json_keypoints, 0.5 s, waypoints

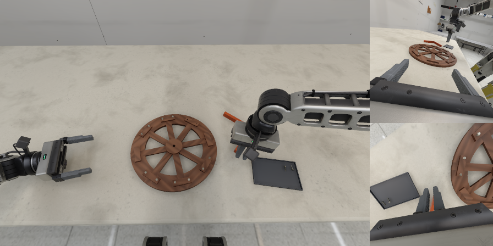R 347 -177 74, -5 6 -100, 26 96 5, 11. L 355 309 65, 27 -96 -11, -96 -27 0, 109. Base. Head 0 53. Camera 114 0 546, 60 0 -80, 0 -100 0
{"right": {"points": [352.7, -184.3, 193.7, 343.1, -191.7, 73.3, 351.2, -161.7, 74.8]}, "left": {"points": [321.9, 423.3, 77.8, 292.6, 290.9, 65.3, 416.5, 326.2, 64.9]}, "base": [0.0, 0.0, 0.000], "head": [0.001, 0.925]}

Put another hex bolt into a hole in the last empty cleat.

{"right": {"points": [257.9, -274.8, 172.1, 311.8, -295.0, 65.7, 317.2, -264.5, 67.2]}, "base": [-0.1, 0.0, 0.000], "head": [0.000, 0.925]}
